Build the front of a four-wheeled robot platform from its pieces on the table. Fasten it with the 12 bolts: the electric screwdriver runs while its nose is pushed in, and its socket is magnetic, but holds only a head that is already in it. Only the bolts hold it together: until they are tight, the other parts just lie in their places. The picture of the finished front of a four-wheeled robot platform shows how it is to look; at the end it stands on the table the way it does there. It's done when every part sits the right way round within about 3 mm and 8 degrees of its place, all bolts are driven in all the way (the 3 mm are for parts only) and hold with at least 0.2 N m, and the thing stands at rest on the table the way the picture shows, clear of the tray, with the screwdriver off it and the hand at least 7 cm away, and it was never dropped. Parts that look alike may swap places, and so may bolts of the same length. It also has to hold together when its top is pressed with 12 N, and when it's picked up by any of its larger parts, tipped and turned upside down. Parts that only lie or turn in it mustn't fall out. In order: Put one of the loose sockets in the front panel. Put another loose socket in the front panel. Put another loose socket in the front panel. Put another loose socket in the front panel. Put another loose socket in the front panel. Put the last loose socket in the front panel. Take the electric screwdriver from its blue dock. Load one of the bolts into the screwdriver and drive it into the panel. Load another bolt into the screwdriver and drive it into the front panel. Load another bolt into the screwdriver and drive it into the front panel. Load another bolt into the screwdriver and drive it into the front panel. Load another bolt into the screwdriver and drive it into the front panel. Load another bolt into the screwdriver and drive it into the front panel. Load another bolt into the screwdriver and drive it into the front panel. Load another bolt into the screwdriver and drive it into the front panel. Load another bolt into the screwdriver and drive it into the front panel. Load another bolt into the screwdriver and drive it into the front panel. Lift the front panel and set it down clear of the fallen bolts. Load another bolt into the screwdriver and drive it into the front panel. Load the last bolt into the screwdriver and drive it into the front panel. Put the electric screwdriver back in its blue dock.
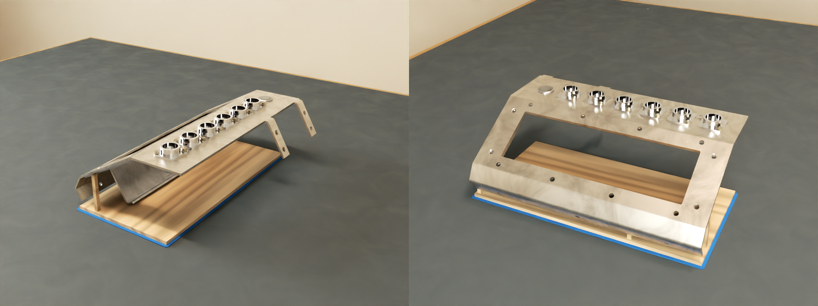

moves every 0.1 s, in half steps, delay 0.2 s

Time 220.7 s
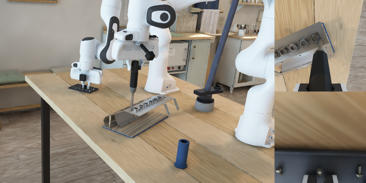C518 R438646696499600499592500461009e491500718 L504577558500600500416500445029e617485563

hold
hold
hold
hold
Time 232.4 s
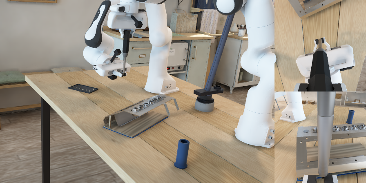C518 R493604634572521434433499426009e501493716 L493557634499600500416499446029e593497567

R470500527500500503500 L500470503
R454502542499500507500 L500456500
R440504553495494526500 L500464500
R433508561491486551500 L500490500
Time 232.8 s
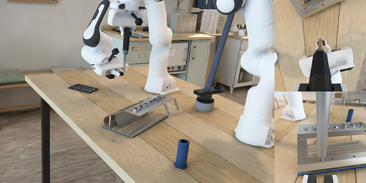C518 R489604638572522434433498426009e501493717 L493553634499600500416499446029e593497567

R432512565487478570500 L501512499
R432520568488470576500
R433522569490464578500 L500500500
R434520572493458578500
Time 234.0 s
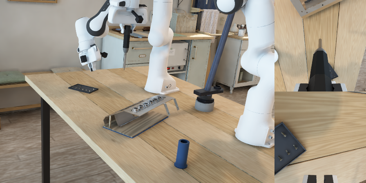C518 R447615684526594477556466425009e518486716 L493552634499600500416499446029e594496567

R462514562520450535500
R473506541515466522500
R487502520510482512500
hold
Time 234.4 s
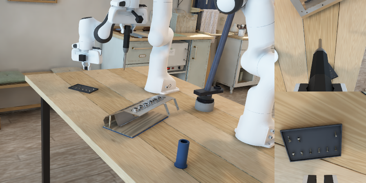C518 R437618699503600496588495452009e517486718 L493552634499600500416499446029e594496567

R500500500501498501500
R500500500
hold
hold
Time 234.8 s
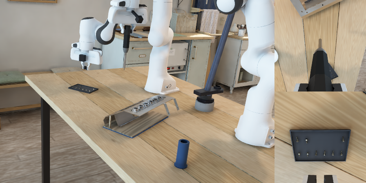C518 R436618701500600500590500457009e517486718 L493552634499600500416499446029e594497568

hold
hold
hold
hold
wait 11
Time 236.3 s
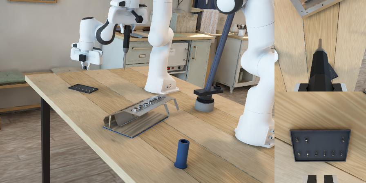C518 R436618701500600500590500457009e517486718 L493552634499600500416499446029e594497567

hold
hold
hold
hold
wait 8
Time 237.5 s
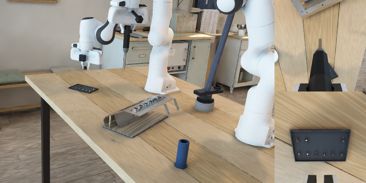C518 R436618701500600500590500457009e517486718 L493552634499600500416499446029e594497567

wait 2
R497504500
R490514502e478508518
R479532502
R463558504
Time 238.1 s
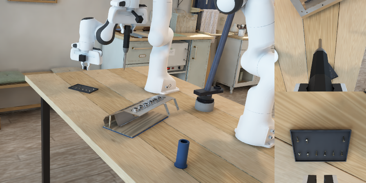C518 R436619701500600500590500457009e516486718 L493552634499600500416499446029e594497567

R459578503
R469582504 L500498500500500497500
R482570502
R493554502
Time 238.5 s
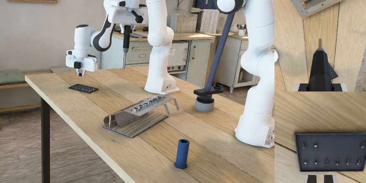C518 R428634702500600500590500457009e498496727 L493552634499600500416500446029e594497568

R499536499500498503500
R500518500
hold
hold
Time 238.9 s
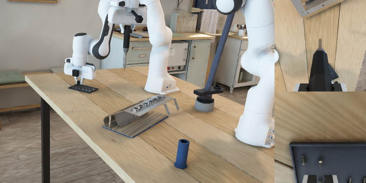C518 R427642702500600500591500458009e491501727 L493552634500600500416500446029e593497568

hold
hold
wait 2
R500500500500502500500
R500506500
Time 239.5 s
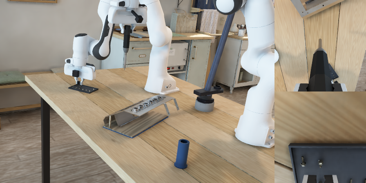C518 R427642702499600500591501458009e491501727 L493552634500600500416500446029e593497568

R501512499500504500500
hold
R500502500
hold
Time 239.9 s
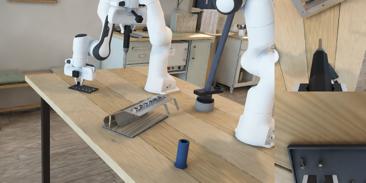C518 R427643702499600500590501456009e490501727 L493552634500600500416500446029e593497568

hold
hold
hold
hold
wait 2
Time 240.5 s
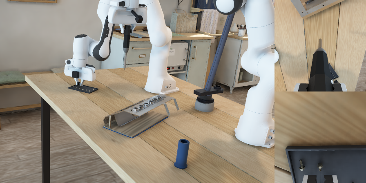C518 R427644702499600500590501456009e489502727 L493552634500600500416500446029e593497568

R500502500
R500504500
hold
R500504500
R500504500499500499500
R500504500
